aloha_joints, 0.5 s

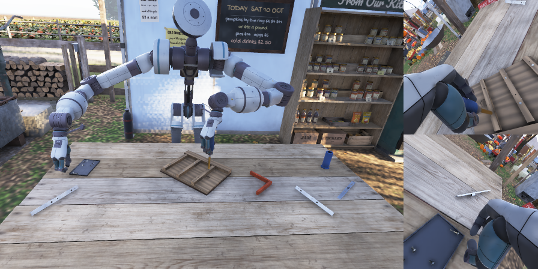R joints 24 67 -8 88 66 -51 1, 631 -652 30, -9 0 -100, 100 0 -9, 2, tips 24 42 133, 27 74 135, 9 54 93. L joints 90 46 -80 118 47 -74 42, 654 88 160, -2 18 -98, -87 49 11, 21, tips 20 -31 153, 32 -74 154, 9 -72 155. Torso joints 479. Base. Camera 1712 -74 750, -90 10 -43, 8 100 5
[1.576, 0.797, -1.394, 2.068, 0.815, -1.290, 0.733, 0.18, 0.020, -0.031, 0.153, 0.032, -0.074, 0.154, 0.009, -0.072, 0.155, 0.425, 1.164, -0.144, 1.530, 1.155, -0.893, 0.019, 0.01, 0.024, 0.042, 0.133, 0.027, 0.074, 0.135, 0.009, 0.054, 0.093, 0.479, 0.000, 0.000, 0.000]

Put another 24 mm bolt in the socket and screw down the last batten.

[1.574, 0.794, -1.395, 2.062, 0.815, -1.289, 0.731, 0.06, 0.023, -0.060, 0.145, 0.030, -0.059, 0.148, 0.009, -0.061, 0.150, 0.428, 1.164, -0.145, 1.530, 1.155, -0.895, 0.019, 0.01, 0.024, 0.043, 0.133, 0.027, 0.074, 0.135, 0.009, 0.054, 0.092, 0.479, 0.000, 0.000, 0.000]
